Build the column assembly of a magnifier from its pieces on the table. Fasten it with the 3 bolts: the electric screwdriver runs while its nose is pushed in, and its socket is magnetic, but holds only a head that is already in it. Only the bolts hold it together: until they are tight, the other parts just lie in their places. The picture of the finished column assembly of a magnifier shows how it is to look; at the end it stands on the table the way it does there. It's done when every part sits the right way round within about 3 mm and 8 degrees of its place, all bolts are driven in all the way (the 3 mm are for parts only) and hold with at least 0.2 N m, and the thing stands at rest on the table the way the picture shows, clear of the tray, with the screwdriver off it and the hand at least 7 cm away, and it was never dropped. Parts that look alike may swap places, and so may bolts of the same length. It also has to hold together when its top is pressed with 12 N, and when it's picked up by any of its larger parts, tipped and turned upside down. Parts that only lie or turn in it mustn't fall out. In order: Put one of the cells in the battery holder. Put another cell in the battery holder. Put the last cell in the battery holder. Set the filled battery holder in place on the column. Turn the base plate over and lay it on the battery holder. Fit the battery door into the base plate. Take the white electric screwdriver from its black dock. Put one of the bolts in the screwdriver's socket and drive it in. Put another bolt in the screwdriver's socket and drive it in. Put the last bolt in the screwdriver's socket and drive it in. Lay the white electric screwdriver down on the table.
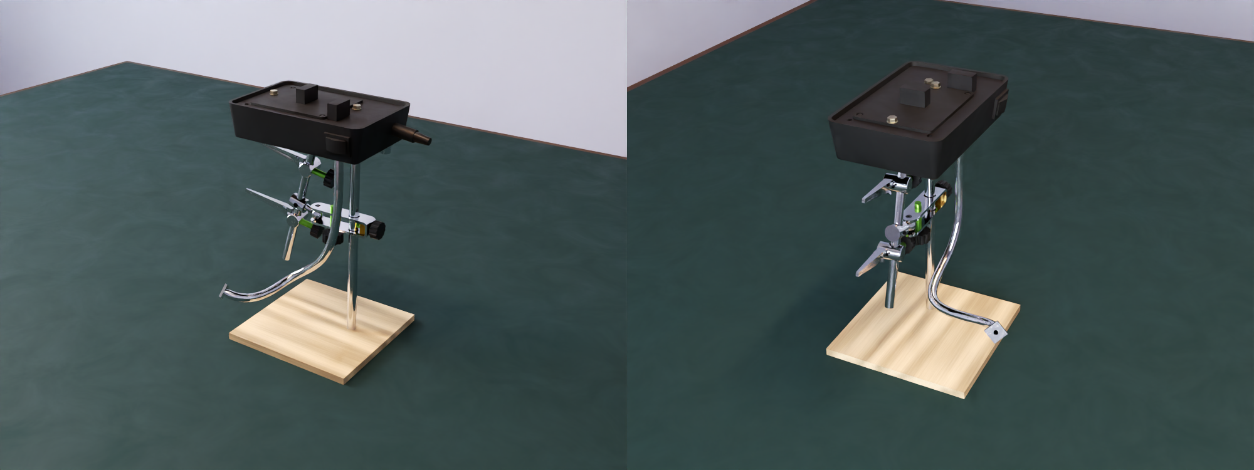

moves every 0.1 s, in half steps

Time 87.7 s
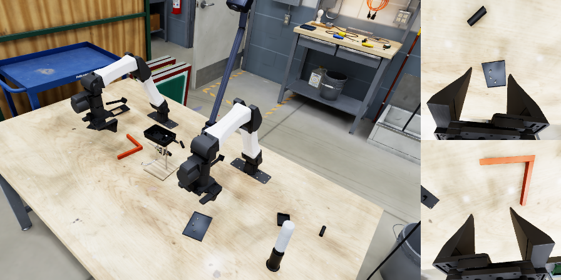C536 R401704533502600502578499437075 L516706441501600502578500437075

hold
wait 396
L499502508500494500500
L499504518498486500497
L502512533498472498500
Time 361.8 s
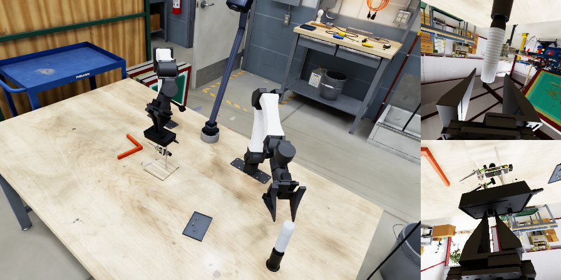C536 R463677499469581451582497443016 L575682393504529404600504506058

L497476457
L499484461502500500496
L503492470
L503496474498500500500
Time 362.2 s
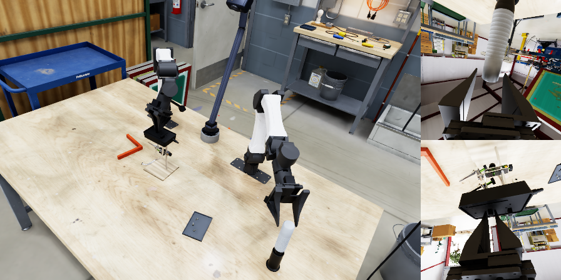C536 R463677499469581451582497443016 L575678385505529405600504506054

L503496480
L502498486
L502498490
hold
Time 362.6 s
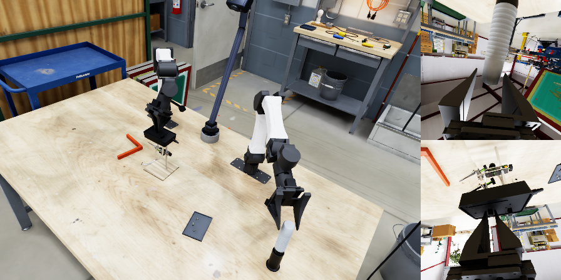C536 R463677499469581451582497443015 L575678383505529404600504506054

hold
L503496496498500500460
L503496496498500500460
L503498496500500500460
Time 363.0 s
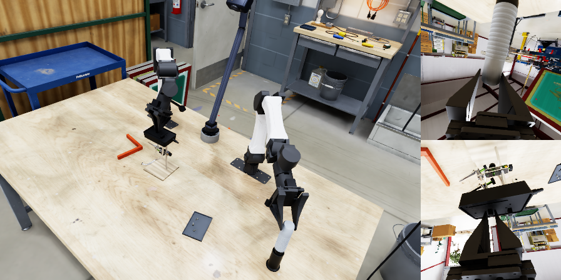C536 R463677499469581451582497443016 L575678383505528404600504506036

L500500498500500500464
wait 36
L499474496492500499500
R500496502500502500500 L495428491480500499500
R500488502502500500504 L500398490474500497500
R504476503502494498500 L500380490474500499500
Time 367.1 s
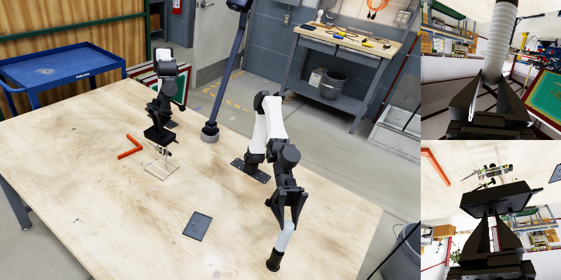C536 R462677499469582452582497443019 L575676383505528404600504506036

R510466500499484496503 L500358490
R518462503495472491500 L496336489470500499500
R525464506494458487509 L496320489
R532470512493446484500 L488318490468504498500
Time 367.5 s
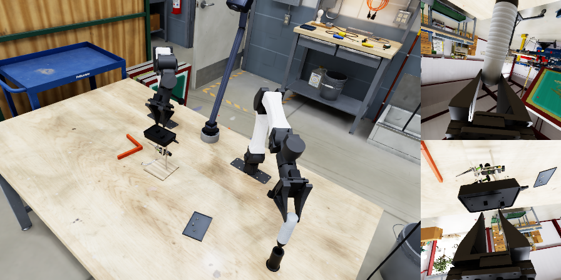C536 R465670500483582446591492458031 L574665383505531405600504506036

R536476514488440486509 L472328495468510498500
R536478514484436487500 L452340506468516498500
R534476514479434490509 L428368518470522499500
R534472514475434494500 L405394530473530501500
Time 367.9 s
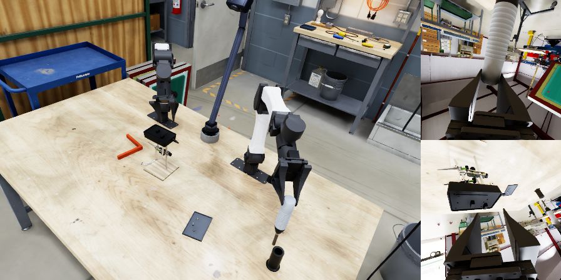C536 R473666503515577438598482502049 L566651385496529404600503497036

R534474516472436495507 L394408536475536502500
R534480516470436495500 L389406543473540501500
R529488517470438495500 L390404548471540503500
R531494520472436495500 L393404552471540505500
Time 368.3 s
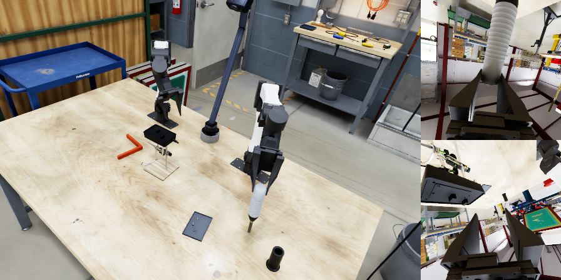C536 R479662506545564438587483546056 L545649394473532409596504472036

R531496522471436493500 L397410557470540507500
R531498522471438491500 L401416564472540507500
R526498523470442489505 L404420572474540508500
R523494520470450489500 L407422577474542508500
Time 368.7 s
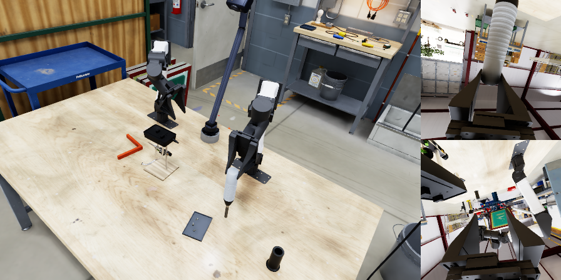C536 R485662510573550452559491580061 L526647407449532420585505448036

R517492517473462489497 L413422580474542510500
R512492512481472491500 L414424582476542510500
R507496507487484494500 L420424587476542512500
R502498502 L423426594475542514500
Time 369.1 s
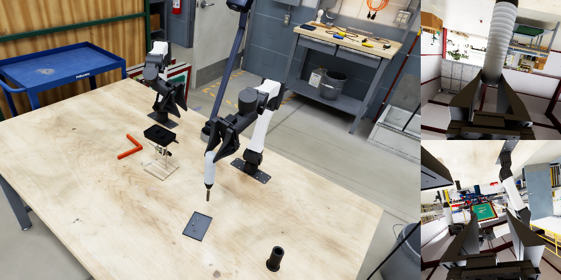C536 R488661512584539462541500591058 L510646424429533437568506426036

L432426600477542514500
L437426605477544514500
L444428608479544517500
L452430609480544519500
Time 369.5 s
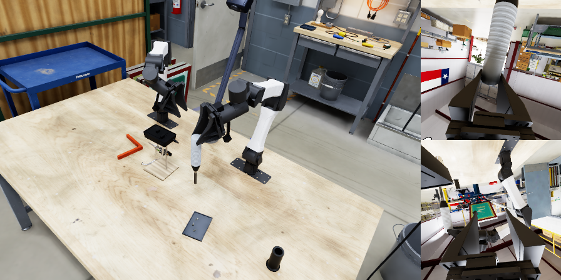C536 R488661512584538462541501591058 L498645445414532460544506411036

L463434609480542519500
L469436606480542519500
L475438609482544519500
L483440611484544520500
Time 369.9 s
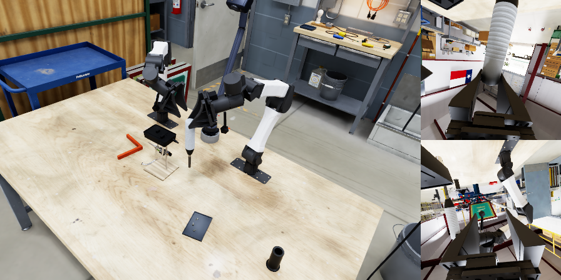C536 R488661512584538462541500591058 L493643467406531485518507402036

L490440612486544520500
L498440613486544522500
L505442612488544522500
L511446610490544523500
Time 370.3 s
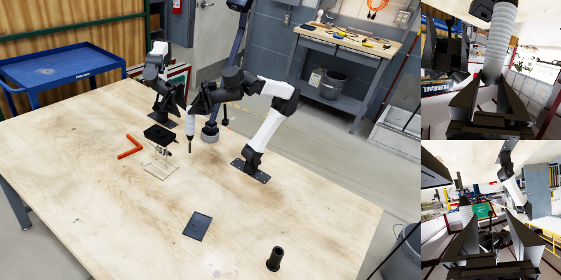C536 R488661512584538462541500591058 L493642489405530513489508401036

L515450600490542523500
L519454589490538523500
L516454570492530523500
L510454546492522523500
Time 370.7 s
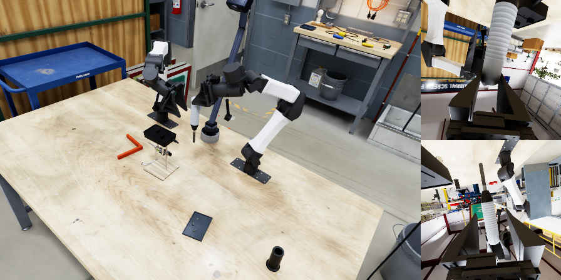C536 R488661512584539462541500591058 L498642506411529535466509406036

L503454527492514523500
hold
hold
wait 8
L495454505
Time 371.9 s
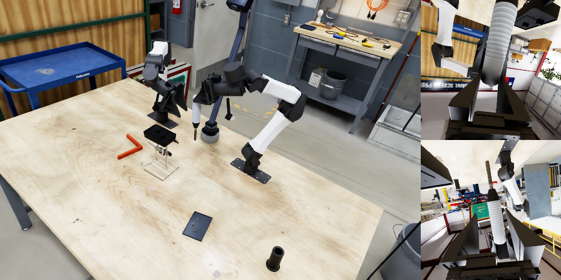C536 R488661512584539462541500591058 L499642509412528539462509408036

hold
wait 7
R502502500
R509506497502500500500
R515512495502500500503
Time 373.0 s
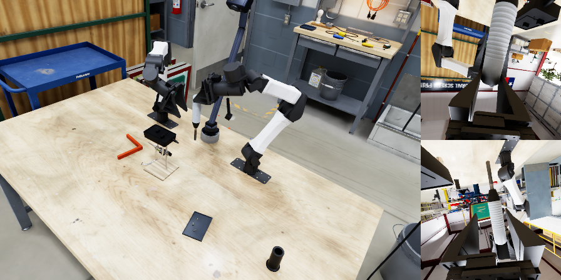C536 R489662512584539463541500591058 L499642509412528539462509408036

R528516493
R536522490502500498497
R543524487504500499500
R543522487504500499492
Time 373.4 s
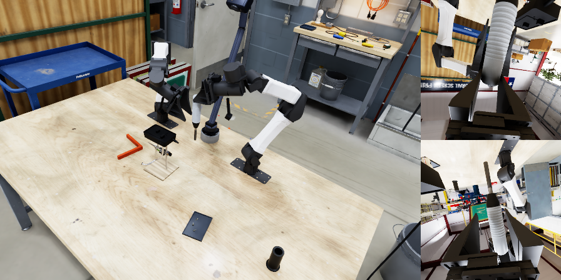C536 R495665511585539463540499592055 L499642509412528539462509408036

R539520489
R532520491
R528518491
R522514492
